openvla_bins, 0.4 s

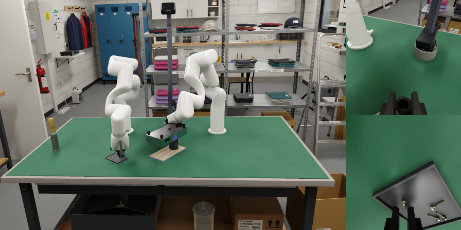R -304 220 1766, -5 79 62, -97 12 -23, 10. L -3 36 1869, -30 20 93, 93 -14 33, 19. Camera 797, -3 -95 -32

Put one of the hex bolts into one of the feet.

128 132 129 128 128 128 29 128 128 128 128 128 128 29
